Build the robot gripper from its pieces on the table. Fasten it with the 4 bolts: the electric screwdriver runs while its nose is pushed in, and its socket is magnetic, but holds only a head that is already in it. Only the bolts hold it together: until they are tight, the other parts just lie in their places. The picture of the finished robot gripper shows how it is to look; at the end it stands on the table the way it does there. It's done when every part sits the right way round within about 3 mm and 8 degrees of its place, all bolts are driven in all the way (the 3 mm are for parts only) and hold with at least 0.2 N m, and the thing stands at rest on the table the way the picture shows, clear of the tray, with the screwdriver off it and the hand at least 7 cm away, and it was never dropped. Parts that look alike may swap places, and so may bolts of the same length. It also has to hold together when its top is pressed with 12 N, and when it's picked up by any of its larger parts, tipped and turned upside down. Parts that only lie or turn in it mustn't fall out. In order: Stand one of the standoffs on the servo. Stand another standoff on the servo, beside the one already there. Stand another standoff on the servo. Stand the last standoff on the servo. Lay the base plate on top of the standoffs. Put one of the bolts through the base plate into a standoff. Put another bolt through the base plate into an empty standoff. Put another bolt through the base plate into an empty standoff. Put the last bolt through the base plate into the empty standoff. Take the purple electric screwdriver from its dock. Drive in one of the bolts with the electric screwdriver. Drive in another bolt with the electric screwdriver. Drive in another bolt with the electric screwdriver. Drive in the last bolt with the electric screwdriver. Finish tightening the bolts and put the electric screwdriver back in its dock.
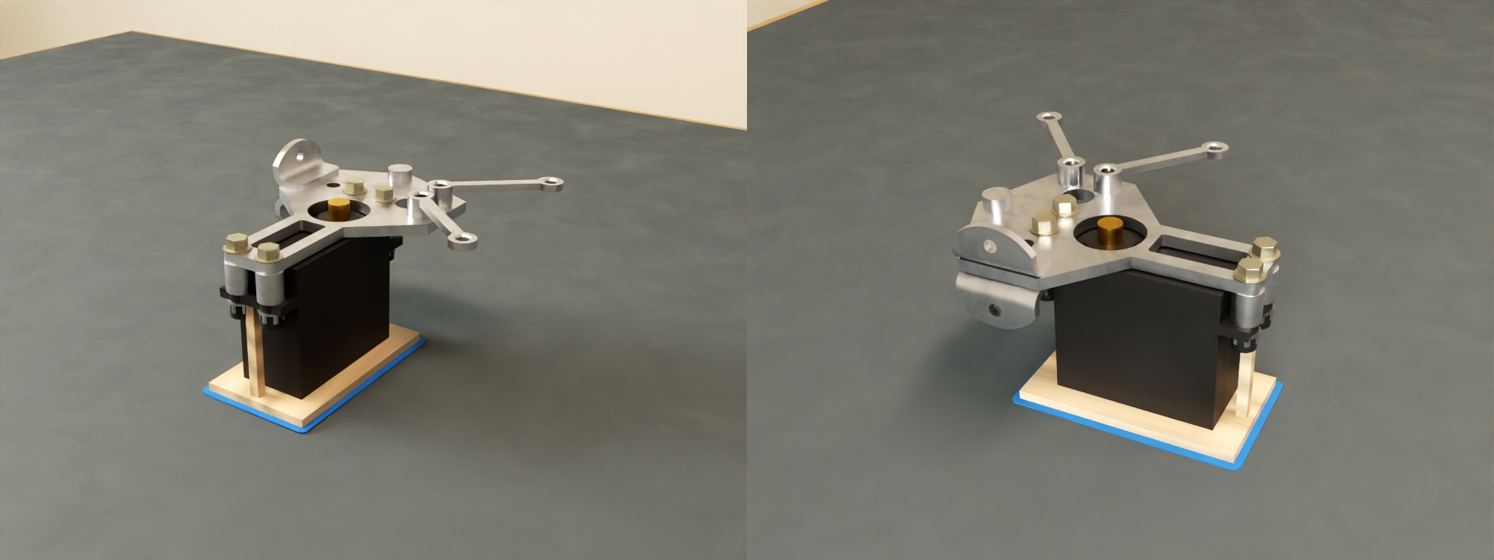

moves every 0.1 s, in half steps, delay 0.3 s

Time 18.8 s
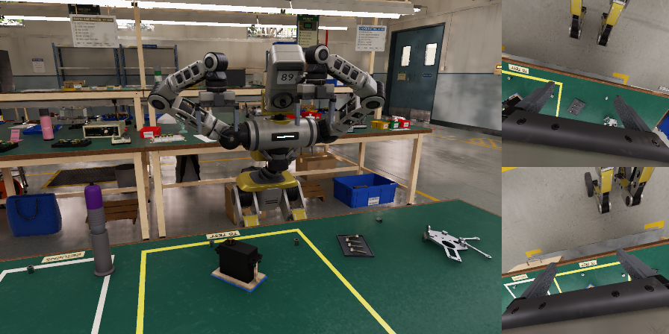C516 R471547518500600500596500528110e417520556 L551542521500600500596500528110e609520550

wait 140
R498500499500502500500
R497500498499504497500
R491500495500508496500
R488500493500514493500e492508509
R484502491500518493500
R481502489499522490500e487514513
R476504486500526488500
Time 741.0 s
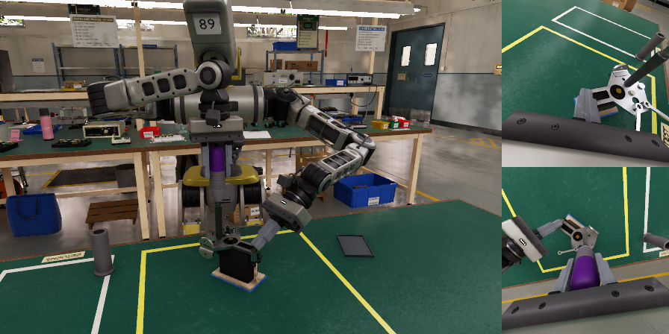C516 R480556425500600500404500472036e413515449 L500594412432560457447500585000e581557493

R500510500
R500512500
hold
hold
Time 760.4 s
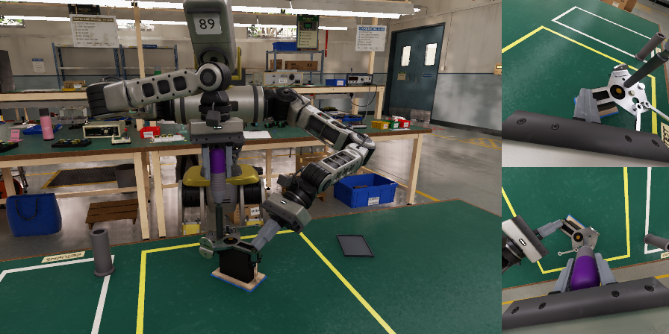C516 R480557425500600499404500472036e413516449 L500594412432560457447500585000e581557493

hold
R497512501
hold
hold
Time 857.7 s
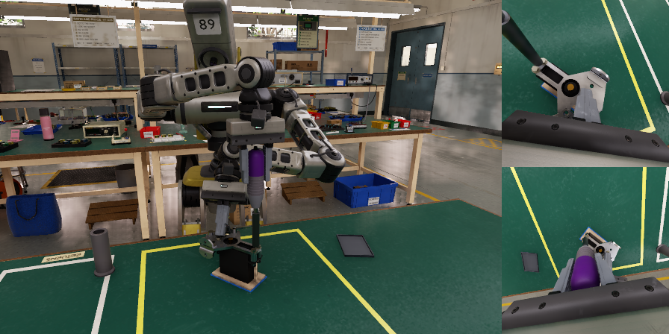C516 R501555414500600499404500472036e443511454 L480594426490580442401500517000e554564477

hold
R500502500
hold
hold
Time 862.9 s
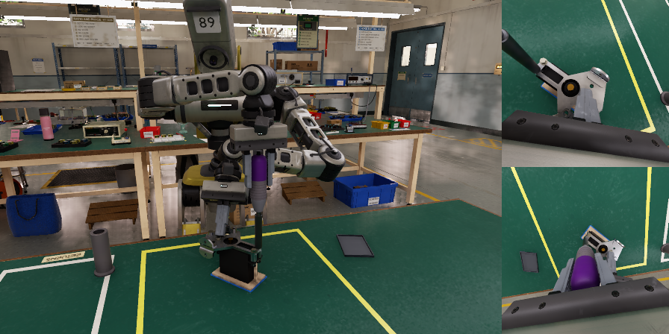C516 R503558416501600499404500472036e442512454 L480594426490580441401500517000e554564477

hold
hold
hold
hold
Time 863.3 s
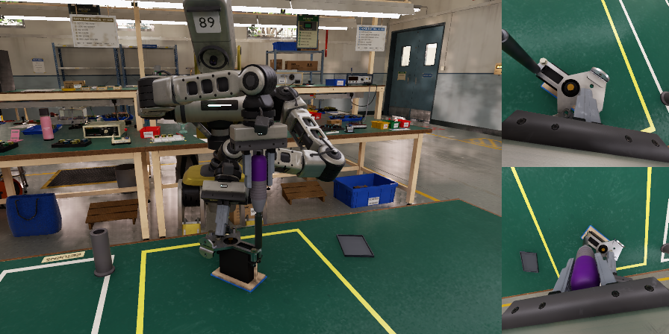C516 R503558416501600499404500472036e442512454 L480594426490580441401500517000e554564477

hold
hold
hold
hold
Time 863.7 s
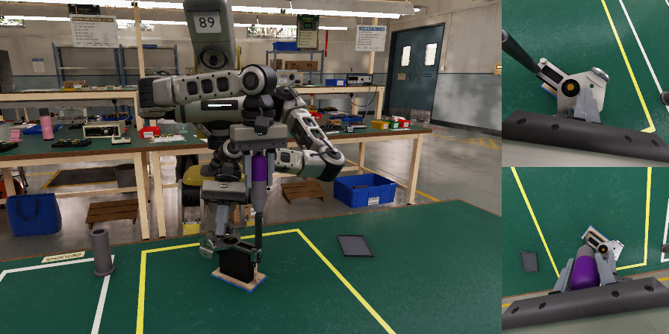C516 R503558416501600499404500472036e442512454 L480594426490580441401500517000e554564477

hold
hold
hold
hold
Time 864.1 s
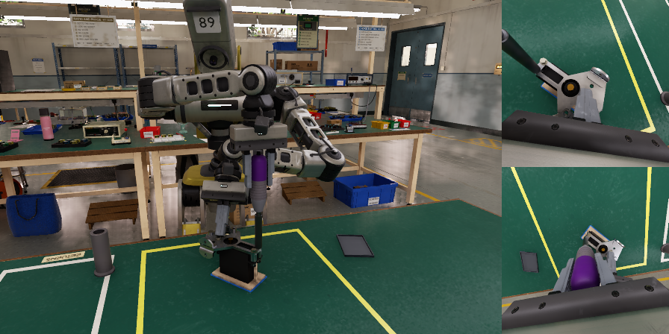C516 R503558416501600499404500472036e442512454 L480594426490580441401500517000e554564477

hold
hold
hold
hold
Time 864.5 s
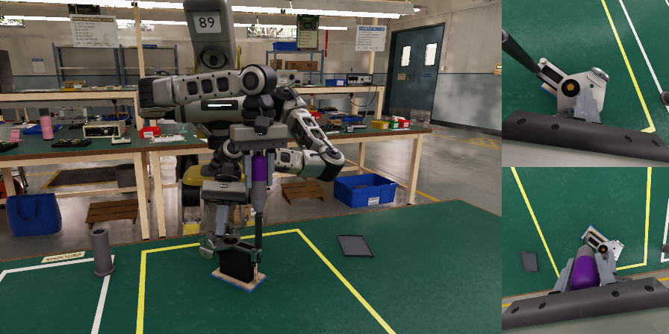C516 R503558416501600499404500472036e442512454 L480594426490580441401500517000e554564477

R502502501
R500492500
R500486500
R500482500
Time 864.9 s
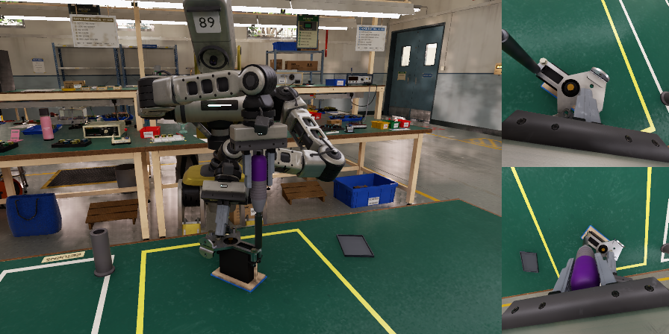C516 R503558416501600499404500472036e442512454 L480594426490580441401500517000e554564477

R496480495
R491490488
R489498480 L504516500
R489502480
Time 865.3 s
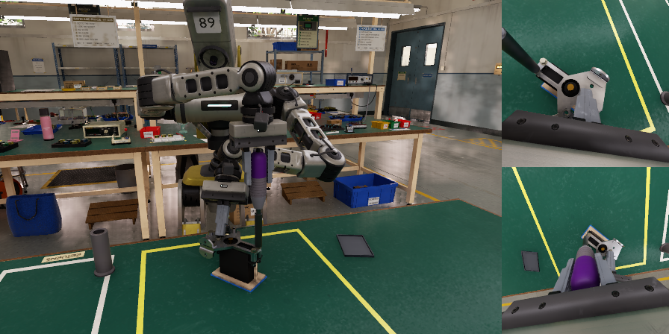C516 R503556416501600499404501472036e441511454 L480594426490580441401500517000e554564477

R493504484499500502500 L504518500
R496504491
R500504496
hold
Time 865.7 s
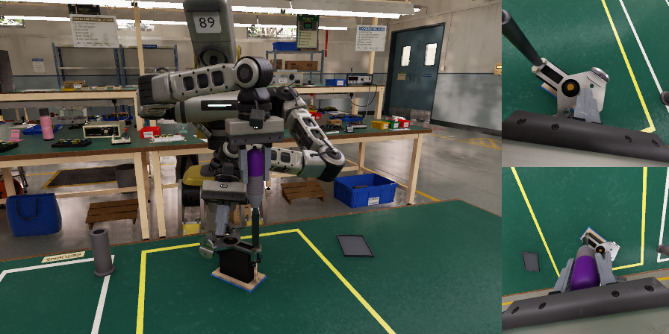C516 R501555413501600500404501472036e442511454 L480594426490580442401500517000e554563477

hold
hold
hold
hold
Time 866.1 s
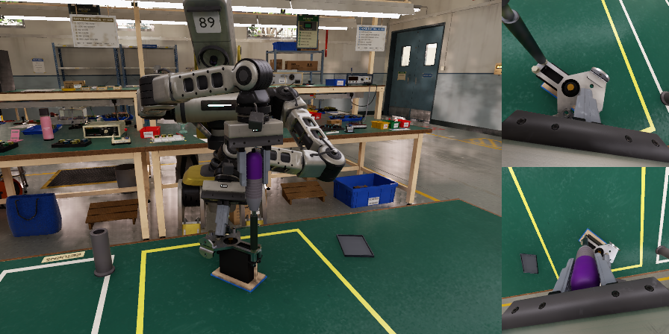C516 R500556412501600499404500472036e442511454 L480594426490580441401500517000e554564477

hold
hold
R498502499
R499506497
R501510498
R501512498
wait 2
R502508501
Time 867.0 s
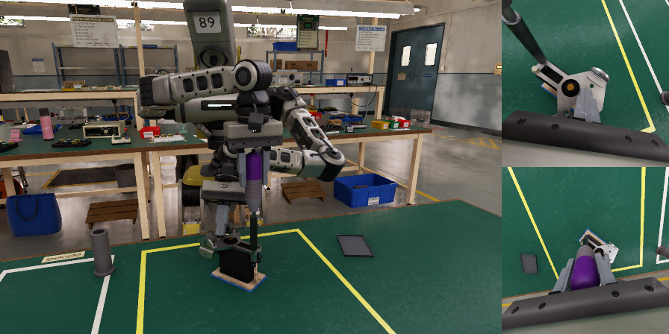C516 R500556412500600499404500472036e442511454 L480594426490580441401500517000e554564477

R501510498
hold
hold
hold
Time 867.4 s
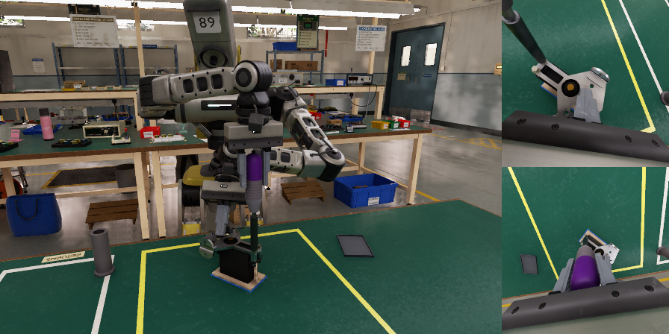C516 R500557411500600499404500472036e442512454 L480594426490580441401500517000e554564477

hold
R500510500
R504510500
hold
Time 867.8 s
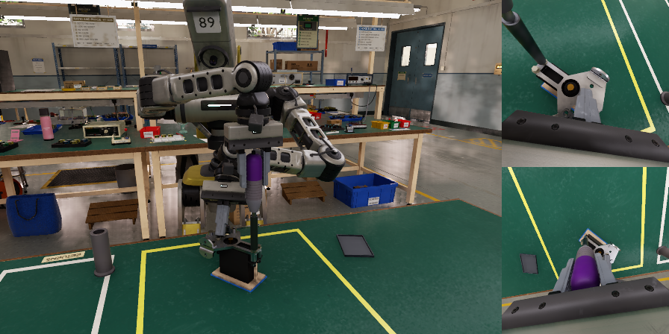C516 R500557411501600499404501472036e442512454 L480594426490580441401500517000e554564477

hold
hold
hold
hold
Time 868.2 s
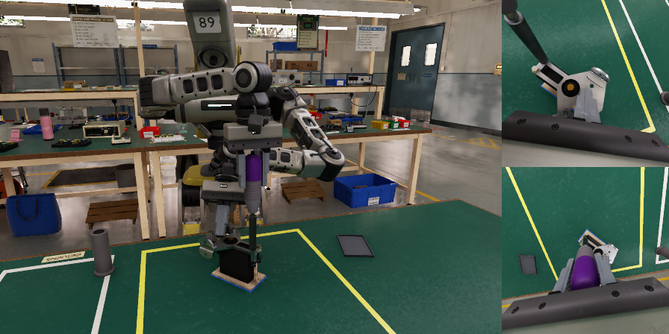C516 R500557412501600500404500472036e442512454 L480594426490580441401500517000e554564477

hold
hold
hold
hold
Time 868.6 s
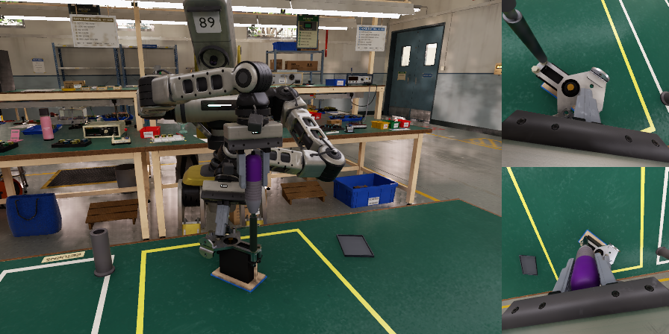C516 R500557411500600499404499472036e442512454 L480594426490580441401500517000e554564477

hold
hold
hold
R502510497
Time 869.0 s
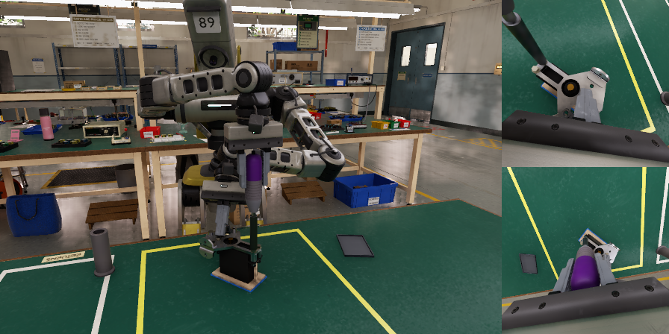C516 R500557412501600499404501472035e442512454 L480594426490580441401500517000e554564477

hold
hold
hold
hold
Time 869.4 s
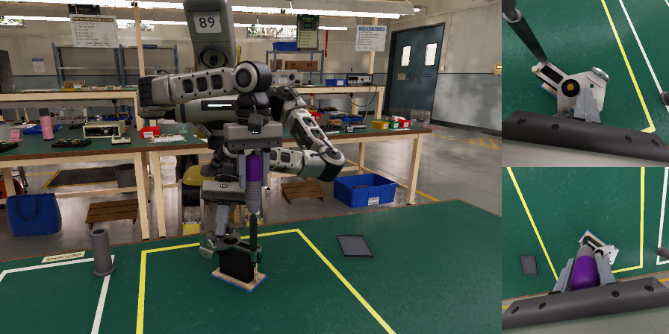C516 R499557411500600498404499472036e442512454 L480594426490580441401500517000e554564477

hold
hold
hold
hold
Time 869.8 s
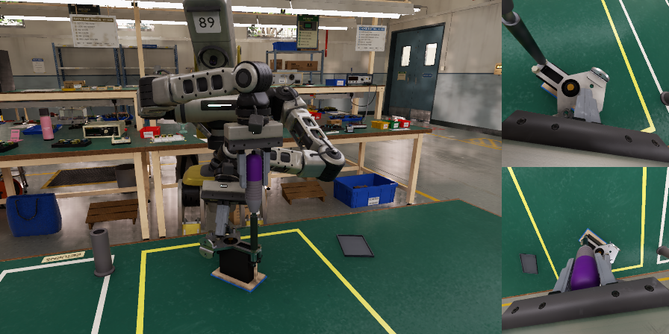C516 R500557412501600499404501472036e442512454 L480594426490580441401500517000e554564477

hold
hold
hold
hold
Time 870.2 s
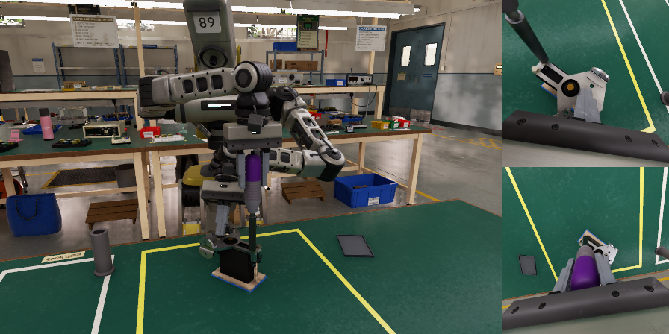C516 R499557412500600499404499472036e442512454 L480594426490580441401500517000e554564477

hold
hold
hold
hold
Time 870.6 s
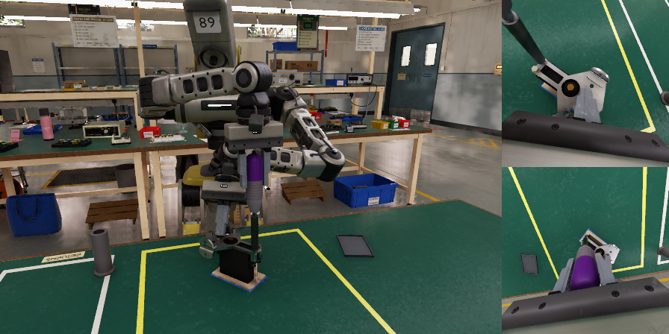C516 R500557411501600498404500472036e442512454 L480594426489580441401500517000e554564477

hold
hold
hold
hold
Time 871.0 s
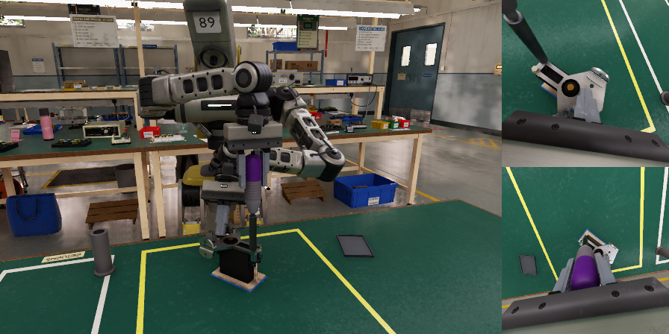C516 R500557412500600499404500472036e442512454 L480594426490580441401500517000e554564477

hold
R503512502
hold
R497510498
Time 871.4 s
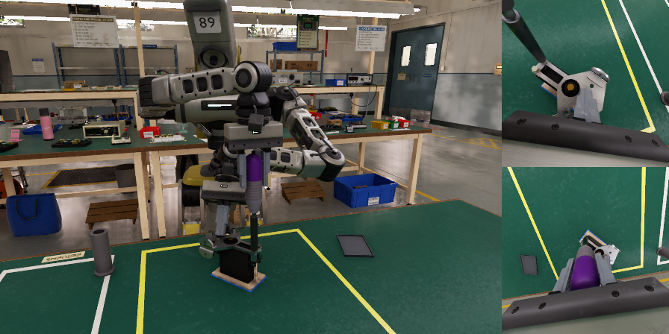C516 R500557411500600498404500472036e442512454 L480594426490580441401500517000e554564477

hold
hold
R500510500
hold
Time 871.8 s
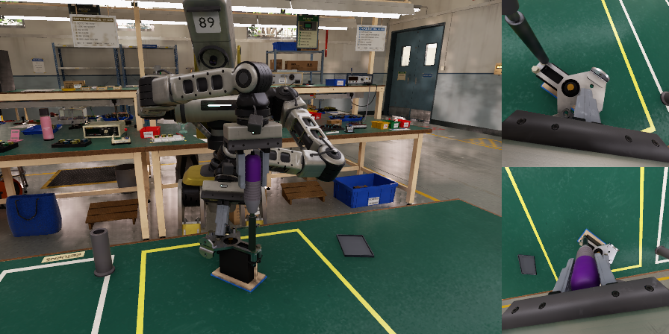C516 R500557412500600500404500472036e442512454 L480594426490580441401500517000e554564477

hold
hold
hold
R499504497
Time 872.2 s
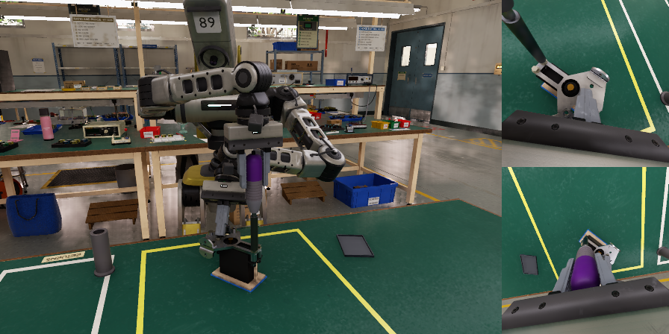C516 R500557411500600498404500472036e441512454 L480594426490580441401500517000e554564477

R505490503
R502488497
hold
L504516500
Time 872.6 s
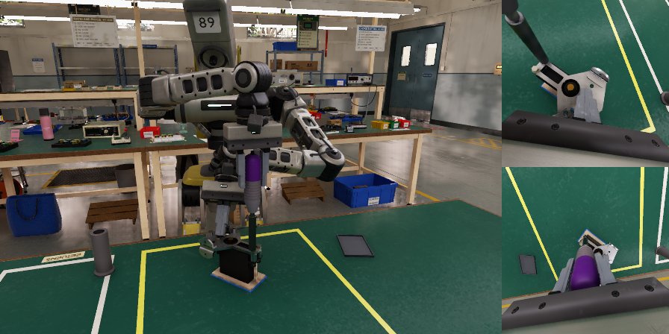C516 R500557412500600500404500472036e442512454 L480594426490580441401500517000e554564477

hold
hold
hold
hold
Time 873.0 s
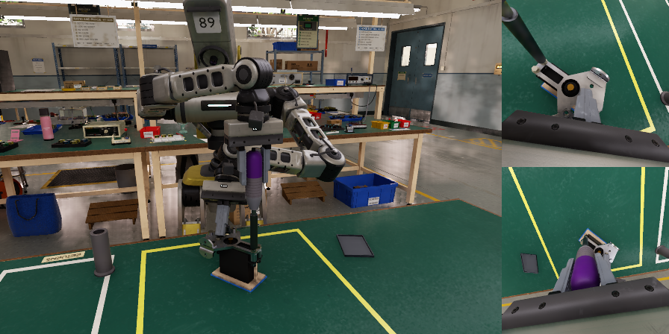C516 R500555412501600499404500472036e442511454 L480594426490580441401500517000e554564477

hold
hold
hold
hold
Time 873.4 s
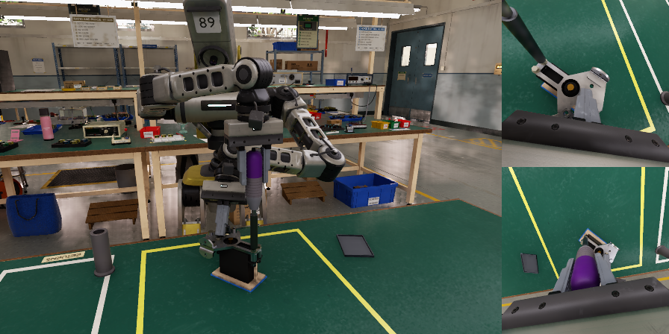C516 R500555412501600499404500472036e442511454 L480594426490580442401500517000e554563477

hold
hold
hold
hold
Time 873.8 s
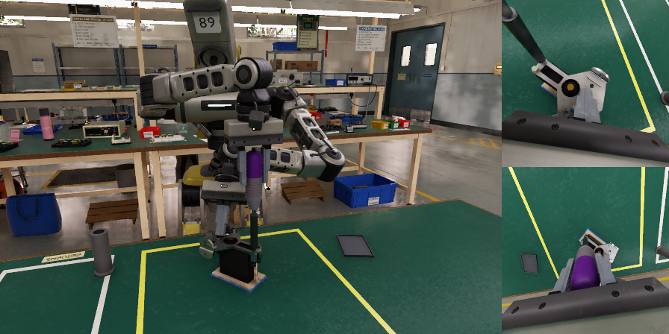C516 R500555412501600499404500472036e442511454 L480594426490580442401500517000e554563477

hold
hold
hold
hold
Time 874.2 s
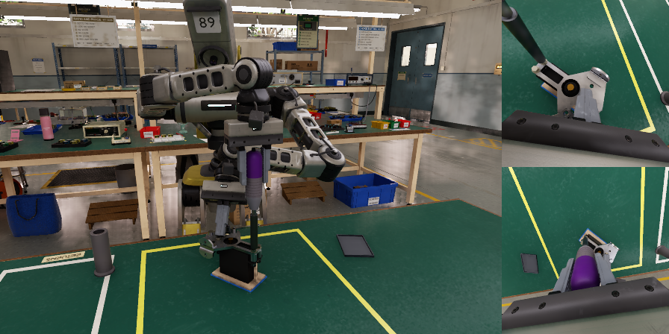C516 R500555412501600499404500472036e442511454 L480594426490580442401500517000e554563477

hold
hold
hold
hold
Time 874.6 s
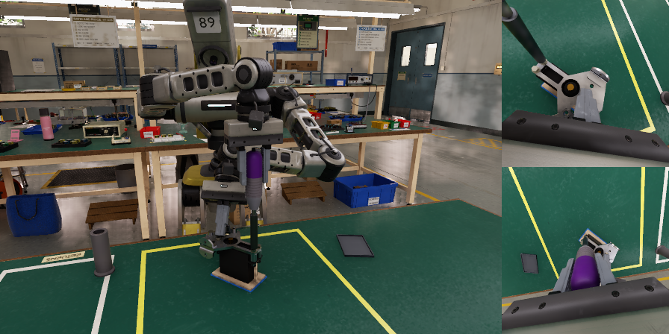C516 R500555412501600499404500472036e442511454 L480594426490580442401500517000e554563477

hold
hold
hold
hold
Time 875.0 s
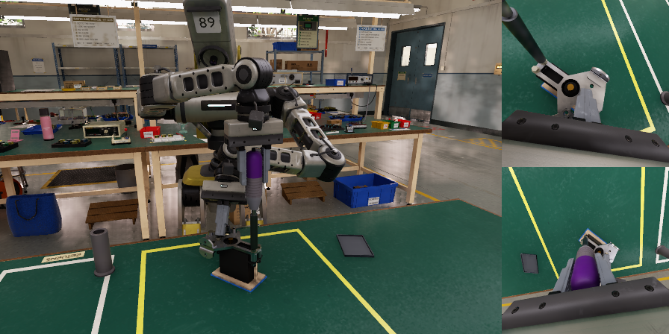C516 R500555412501600499404500472036e442511454 L480594426490580442401500517000e554563477

hold
hold
hold
hold
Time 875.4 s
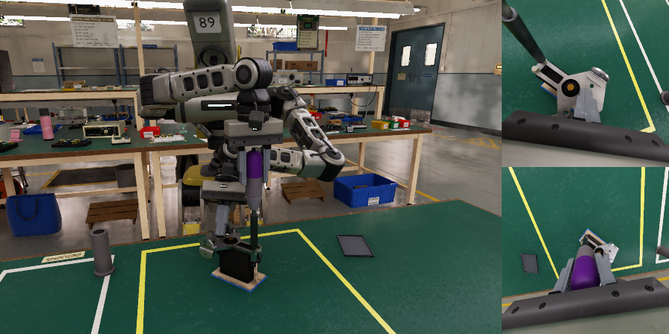C516 R500555412501600499404500472036e442511454 L480594426490580442401500517000e554563477

hold
hold
hold
hold
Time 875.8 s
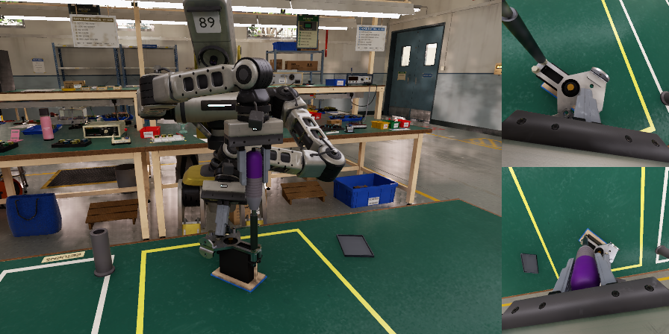C516 R500555412501600499404500472036e442511454 L480594426490580442401500517000e554563477

hold
hold
hold
hold
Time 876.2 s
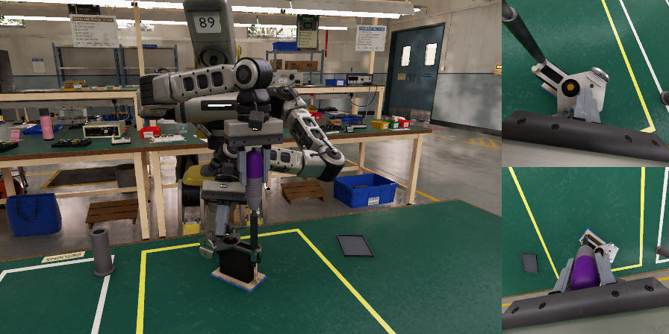C516 R500555412501600499404500472036e442511454 L480594426490580442401500517000e554563477

hold
hold
hold
hold
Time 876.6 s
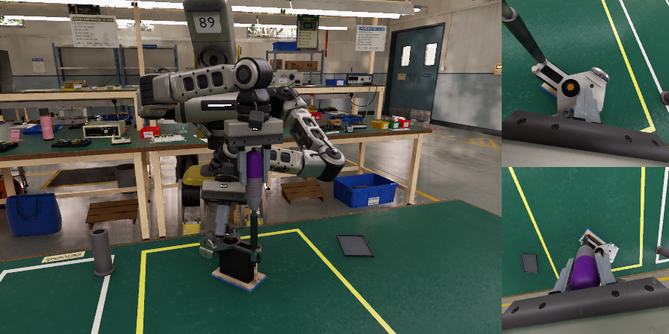C516 R500555412501600499404500472036e442511454 L480594426490580442401500517000e554563477

hold
hold
hold
hold
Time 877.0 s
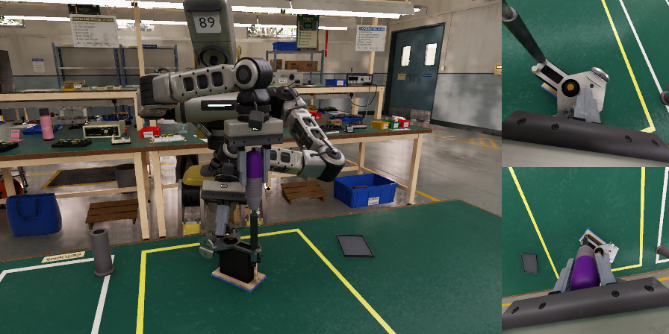C516 R500555412501600499404500472036e442511454 L480594426490580442401500517000e554563477

hold
hold
hold
hold
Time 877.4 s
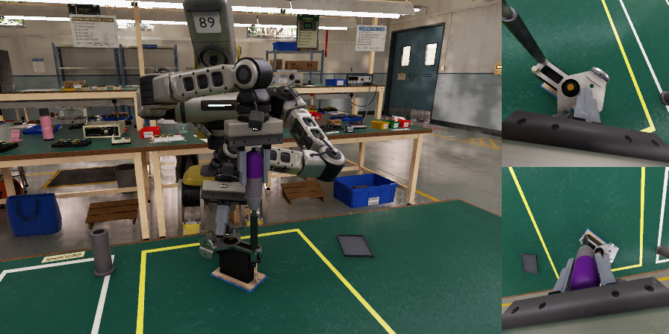C516 R500555412501600499404500472036e442511454 L480594426490580442401500517000e554563477

hold
hold
hold
hold
